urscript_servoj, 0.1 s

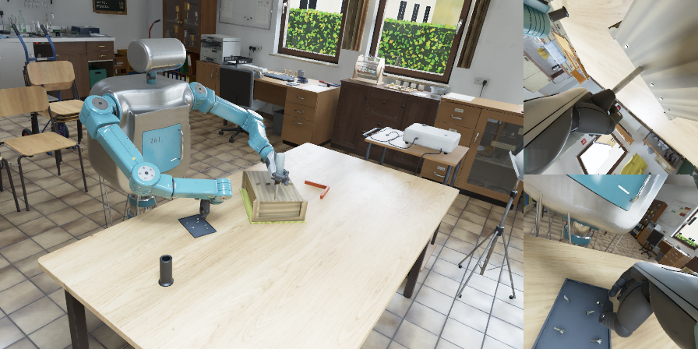R joints 61 4 -76 64 95 -90 -81, 351 16 23, -21 -14 -97, -76 64 8, 3, tips 17 34 107, 18 60 108, 6 43 74. L joints 56 54 -61 112 14 -44 -35, 618 254 205, 87 39 -29, -31 90 30, 0, tips 36 -65 102, 19 -34 73, 5 -34 71. Torso joints 290. Base. Camera 1308 -998 841, -51 76 -40, 80 59 10
servoj([1.0674, 0.0658, -1.3295, 1.1114, 1.6603, -1.5765, -1.4053]) # right
rq_move(247) # right
set_thumb([0.017, 0.034, 0.107]) # right
set_index([0.018, 0.060, 0.108]) # right
set_middle([0.006, 0.043, 0.074]) # right
servoj([0.9791, 0.9416, -1.0714, 1.9498, 0.2488, -0.7666, -0.6139]) # left
rq_move(255) # left
set_thumb([0.036, -0.065, 0.102]) # left
set_index([0.019, -0.034, 0.073]) # left
set_middle([0.005, -0.034, 0.071]) # left
set_torso([0.290])
set_base([0.000, 0.000, 0.0000])

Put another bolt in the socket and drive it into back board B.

servoj([1.0680, 0.0645, -1.3292, 1.1085, 1.6609, -1.5772, -1.4070]) # right
rq_move(248) # right
set_middle([0.006, 0.044, 0.074]) # right
servoj([0.9708, 0.9392, -1.0752, 1.9446, 0.2328, -0.7628, -0.6144]) # left
set_thumb([0.035, -0.069, 0.100]) # left
set_index([0.020, -0.044, 0.054]) # left
set_middle([0.006, -0.042, 0.054]) # left
set_base([0.000, 0.000, -0.0002])
